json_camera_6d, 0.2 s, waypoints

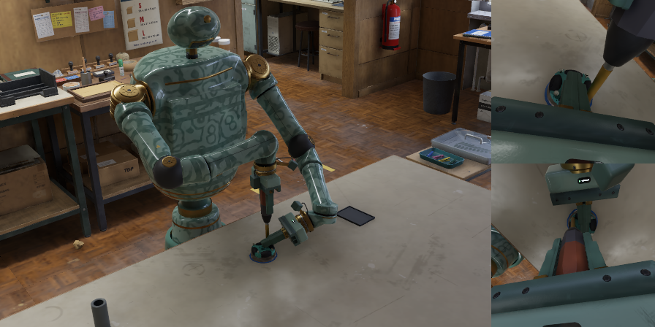R 65 133 1835, 5 91 42, 39 37 -85, 31. L 61 245 1854, -89 45 -9, -28 -38 88, 0. Base. Camera 1797, -4 -91 -41
{"right": {"position": [0.065, 0.133, 1.835], "rotation": [0.921, -0.201, 0.333, 0.386, 0.366, -0.847], "gripper": 0.031}, "left": {"position": [0.061, 0.245, 1.854], "rotation": [-0.362, -0.808, -0.465, -0.282, -0.380, 0.881], "gripper": 0.000}, "base": [0.000, 0.000, 0.000]}

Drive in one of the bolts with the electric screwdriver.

{"right": {"position": [0.064, 0.138, 1.836], "rotation": [0.922, -0.200, 0.333, 0.385, 0.369, -0.846], "gripper": 0.021}, "left": {"position": [0.061, 0.247, 1.855], "rotation": [-0.367, -0.805, -0.467, -0.282, -0.382, 0.880], "gripper": 0.000}, "base": [0.000, 0.000, 0.000]}
